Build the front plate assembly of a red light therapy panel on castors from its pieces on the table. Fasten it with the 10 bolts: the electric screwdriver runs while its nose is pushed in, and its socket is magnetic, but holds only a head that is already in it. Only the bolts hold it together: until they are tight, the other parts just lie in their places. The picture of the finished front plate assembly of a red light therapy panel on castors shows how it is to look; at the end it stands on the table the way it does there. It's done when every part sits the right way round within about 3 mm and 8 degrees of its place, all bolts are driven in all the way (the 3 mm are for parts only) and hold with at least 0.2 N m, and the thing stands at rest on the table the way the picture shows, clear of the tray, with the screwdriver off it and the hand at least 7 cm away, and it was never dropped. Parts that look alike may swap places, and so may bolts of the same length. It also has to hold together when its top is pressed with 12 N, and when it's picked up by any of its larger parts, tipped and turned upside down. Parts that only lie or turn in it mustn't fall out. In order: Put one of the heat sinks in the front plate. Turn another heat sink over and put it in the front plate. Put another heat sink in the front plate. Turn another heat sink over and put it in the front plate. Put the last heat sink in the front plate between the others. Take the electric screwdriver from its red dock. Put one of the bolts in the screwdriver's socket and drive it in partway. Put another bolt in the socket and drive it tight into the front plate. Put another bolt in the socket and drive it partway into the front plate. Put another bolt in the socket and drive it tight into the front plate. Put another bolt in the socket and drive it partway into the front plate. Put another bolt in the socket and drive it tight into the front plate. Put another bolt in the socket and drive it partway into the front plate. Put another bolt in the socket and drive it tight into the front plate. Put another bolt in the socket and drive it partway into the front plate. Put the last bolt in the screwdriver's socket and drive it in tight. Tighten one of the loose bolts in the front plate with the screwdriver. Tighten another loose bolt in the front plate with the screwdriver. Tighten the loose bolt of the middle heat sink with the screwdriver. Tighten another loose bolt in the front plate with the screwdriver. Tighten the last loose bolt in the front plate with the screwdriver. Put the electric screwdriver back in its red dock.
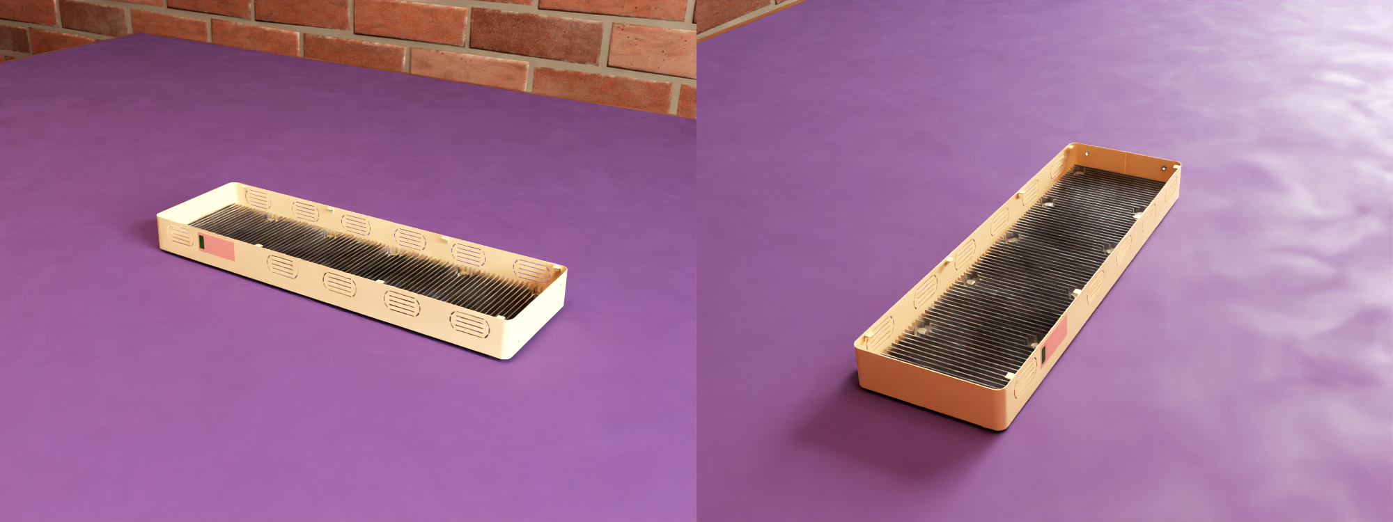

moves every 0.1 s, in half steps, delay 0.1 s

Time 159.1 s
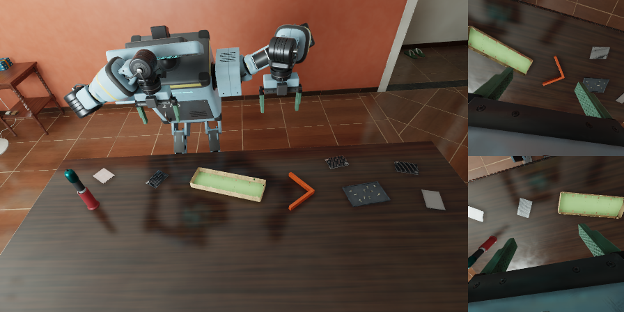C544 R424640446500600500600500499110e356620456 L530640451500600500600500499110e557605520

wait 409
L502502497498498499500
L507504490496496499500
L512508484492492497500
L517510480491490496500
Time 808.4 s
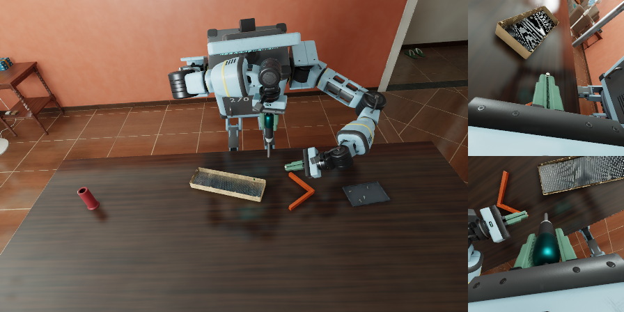C544 R521655445500600499404500527034e447614464 L536703440411540523507463593002e630669489

R500502500 L447504516459518530500
R500502500 L454500514472512519500
R500502500 L463500511483508510500
R500500500 L474500509492504504500e489502492
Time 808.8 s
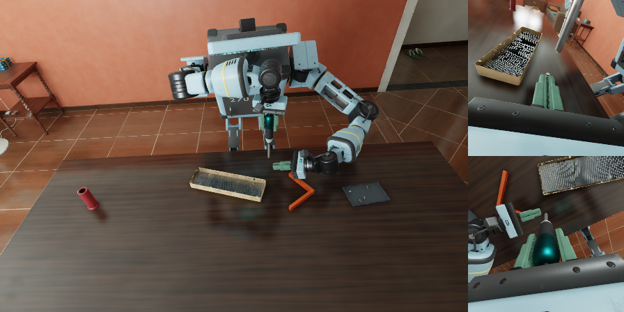C544 R521656445499600499404500527034e447614463 L525704443407527525525496597002e625679488

R500500500 L484500506
L492500501
hold
hold
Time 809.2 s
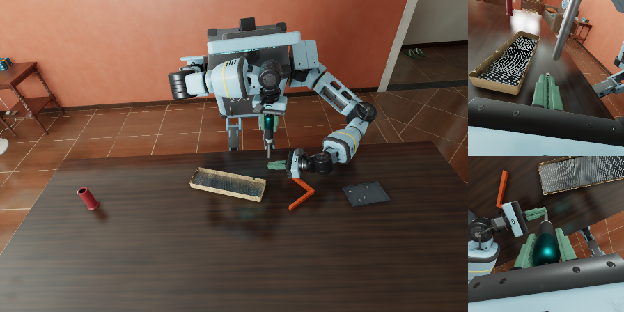C544 R521657445499600499404500527034e447614463 L521704445407527526527500596002e624679487

hold
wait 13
R498504499501506498500
R496516495501522498500
R496524495500534500500
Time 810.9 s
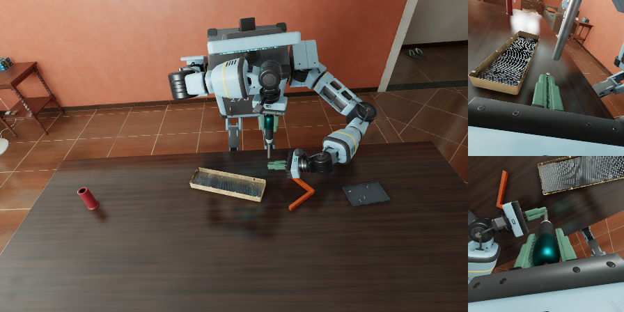C544 R521657445500600499404500528034e447614463 L521704445407527526527500596002e624679487

R498524496499538502500
R500520500500538500500
R500514500500538500500
R498508499500530500500
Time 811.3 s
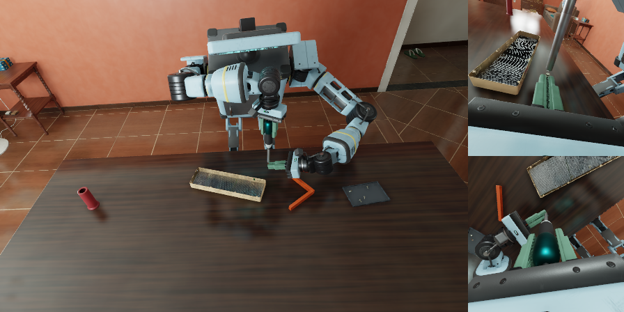C544 R521662444500600499415500553034e446616463 L521704444407527526527500596002e624679487

R500504500500514500500
R500502500500496500500
R500502500500478500500
R500500500500460500500
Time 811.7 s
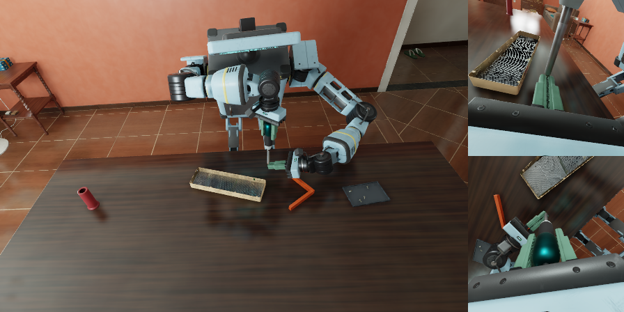C544 R521664444500600499422500563034e446616463 L521704444407527526527500596002e624679487

R502500501500442500500
R502500501500432500500 L500498500
R500500500500428500500
R499500502500428500500
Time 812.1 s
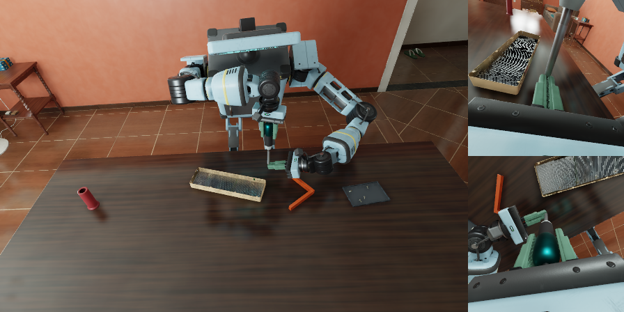C544 R521664444500600499404500527034e446618462 L521704444407527526527500596002e624679487

R499500502500428500500
R500500500500428500500
R500500500500428500500
R500500500500436500500
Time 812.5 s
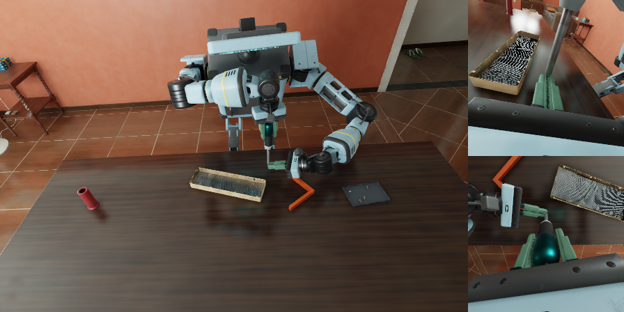C544 R521664444501600499404500473034e446621461 L521704444407527526527500596002e624679487

R500500500500452500500
R500498500500486500500
R499498502500532500500
R499498502500564500500
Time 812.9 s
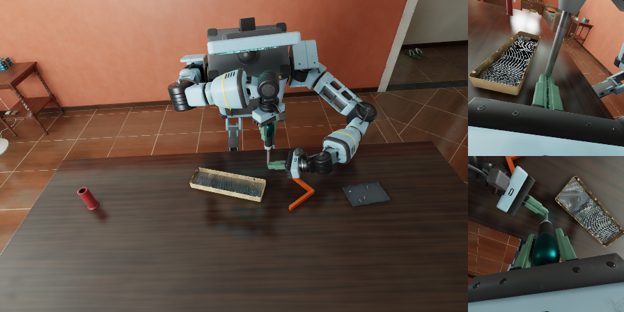C544 R521665444501600499418500443034e446623460 L521704444407527526527500596001e624679487

R500498500500572500500e500480507
R500498500500572500500
R502496501500574500500
R502496501499572502500
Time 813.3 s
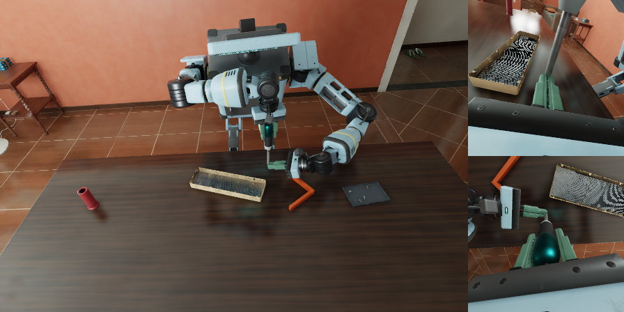C544 R521665444501600499400501491034e445620461 L521704445407527526527500596001e624680487

R500498500500574500500
R500498500500570500500
R500498500500560500500
R500498500500540500500
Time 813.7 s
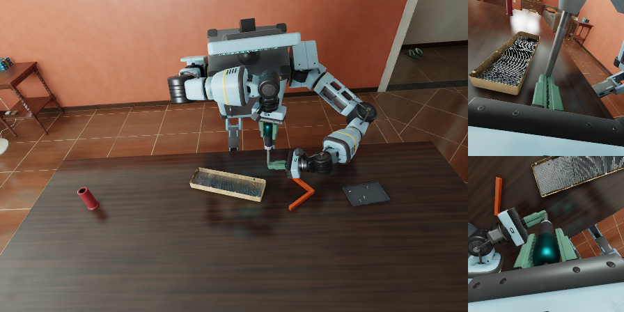C544 R521665444500600499410500544034e446617462 L521704444407527526527500596002e624679487

R500496500500512500500
R500496500500494500500
hold
hold
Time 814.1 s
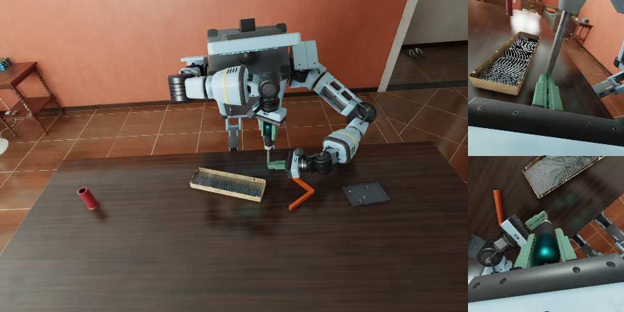C544 R521664444499600499418500557034e446616463 L521704444407526526527500596001e624679487

hold
hold
hold
hold
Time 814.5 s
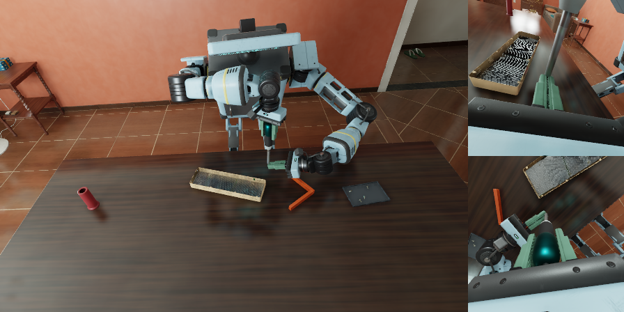C544 R521664444499600499417500556034e446617462 L521704444407526526527500596001e624679487

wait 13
L500502500500500500514
L500502500500500500508
hold
hold
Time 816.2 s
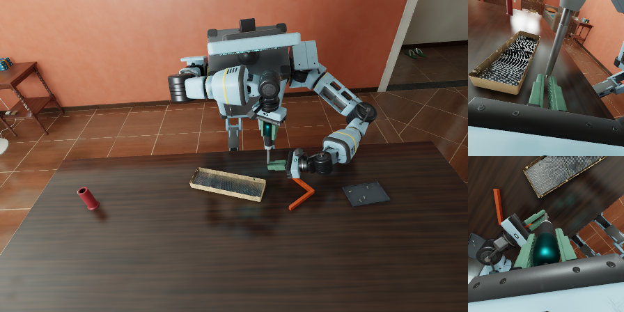C544 R521664444500600499417500556034e446617462 L521704444407527526527500596008e624680487

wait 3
R500496500
R500492500
R499488502
R499484502
R500484500
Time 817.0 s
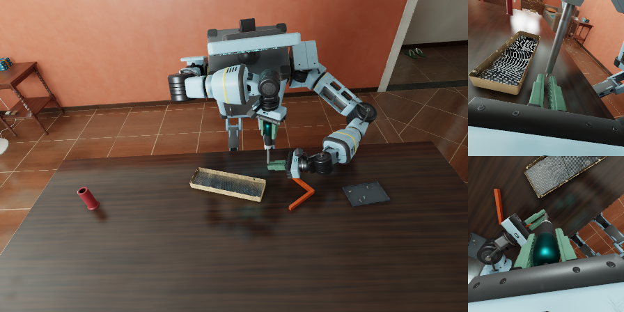C544 R521663444499600499417500556034e446616463 L521704444407527526527500596008e624680487

R500488500
R497492500
R492492501
R473492503500496500500 L493500500498500499500
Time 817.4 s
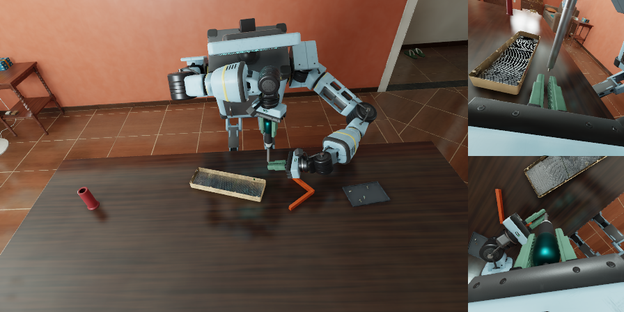C544 R520661444500600499417500556034e446615463 L521704444407527526527500596008e624680487

R453494504500492500500 L481500499499500494500
R432500503500490500500 L459502496496500488500
R414506503500488500500 L438504491496500482500
R403510505500486500500 L420504488493500478500
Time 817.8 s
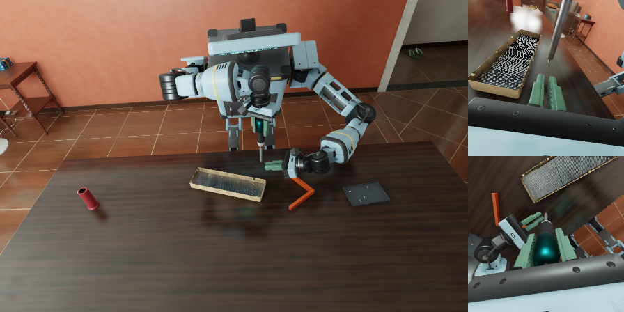C544 R511660445500600499415500552034e436615463 L516705444408531525527500596008e621679484

R400512510500486500500 L408504484493500475500e435460437
R399514512500484500500 L404504483492500473500
R399514512502484501500 L407506486492500470500
R398514509502486501500 L408508489492498470500
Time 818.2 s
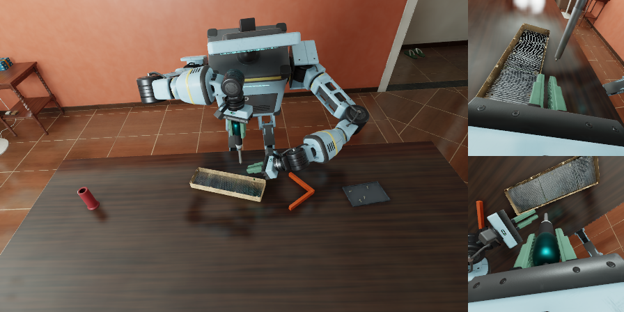C544 R489663447500600498409501542034e415619467 L497705441416549524527500596008e607671470

R397516508500486500500e408522543 L409506490492498473500
R405518506500486500500 L423512492493500478500
R418520505502488501500 L441520493493500483500
R439524503502490501500 L462526495496498488500
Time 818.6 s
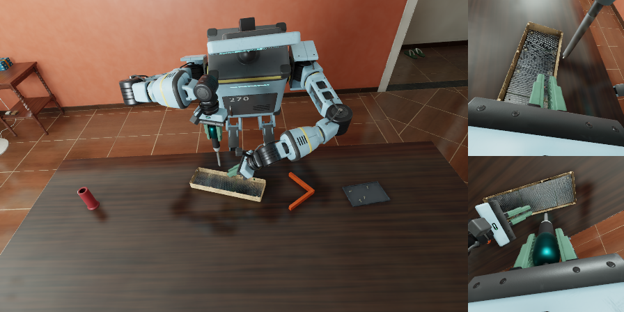C544 R467667449501600499405501532034e395624476 L477708439428566521527499596008e586662461

R459526503500494500500 L480526498497498493500
R479522502500496500500 L492524501
R493518503 L496518502
R499512502 L499510502
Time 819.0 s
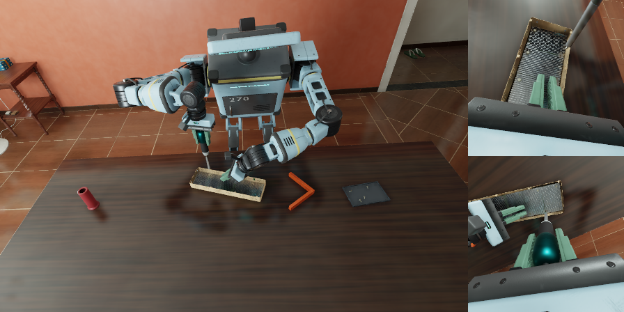C544 R457673449500600499404501526034e387629481 L472713438432571519526500596008e579662459

hold
hold
hold
hold
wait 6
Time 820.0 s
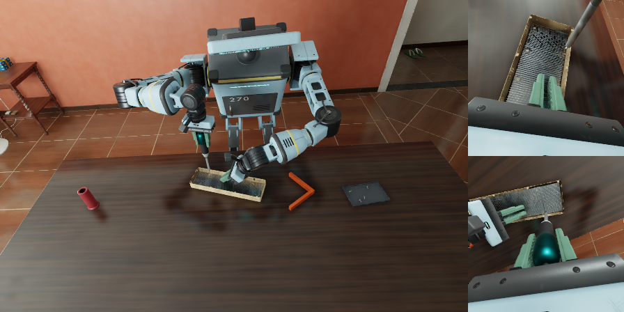C544 R456674449500600499404500526034e386630481 L471714438432570519526500596008e578662459

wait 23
R500500497
R497504493
R497508493
R498508496
R498508499
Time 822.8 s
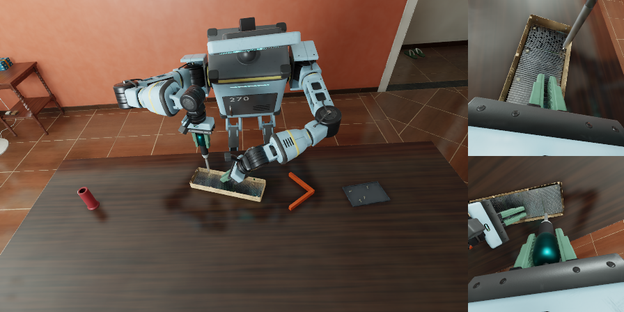C544 R456676448500600499403500526034e386631481 L471714438432570519526500596008e578662459

R500508500
R502508501
R502508501
R500506503
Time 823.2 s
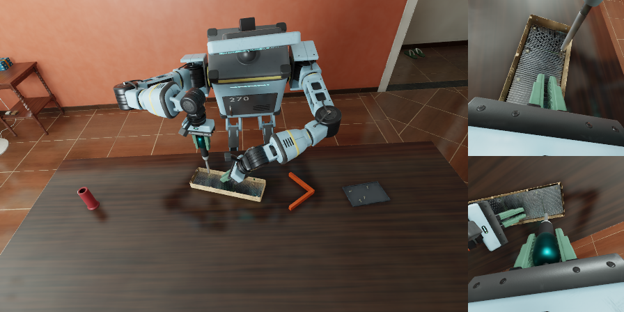C544 R456678448500600499404500526034e386632481 L471714438432570519526500596008e578662459

R500506503
R499504502
R500504500
hold
